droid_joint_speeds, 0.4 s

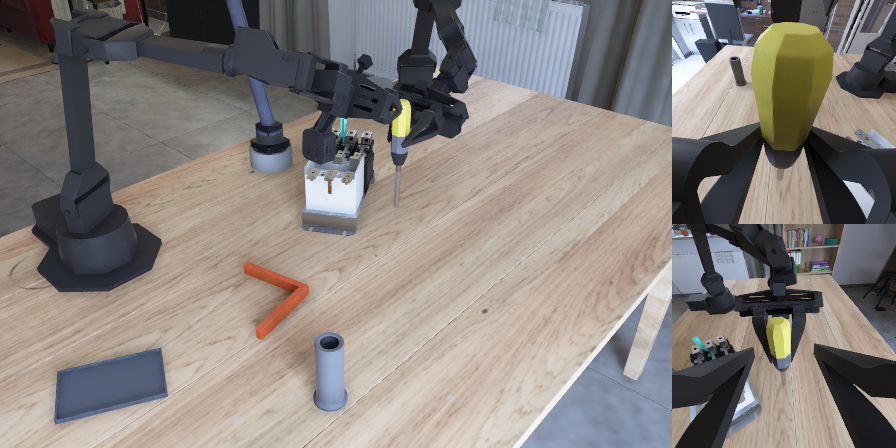R joints 28 10 85 59 63 100, 423 -104 286, 1 86 -50, 100 0 1, 54. L joints 44 29 70 57 48 106, 417 -50 209, 0 -86 -50, -100 0 0, 30. Camera 1019 -832 664, -59 60 -54, 72 69 -1

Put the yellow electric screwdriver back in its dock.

[0.00, 0.00, 0.00, 0.00, 0.00, 0.00, 0.19, 0.00, 0.00, 0.00, 0.02, -0.01, -0.03, 0.71]
